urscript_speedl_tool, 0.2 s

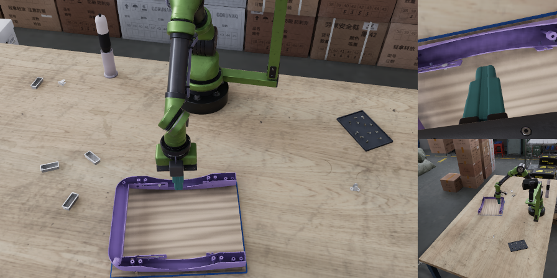R -76 900 731, 0 100 0, 100 0 4, 0. Camera 961, 0 71 70, 100 0 0

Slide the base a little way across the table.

speedl(in_tool([-0.001, -0.002, 0.049, 0.00, 0.00, 0.00]), a=5)
rq_move(255)
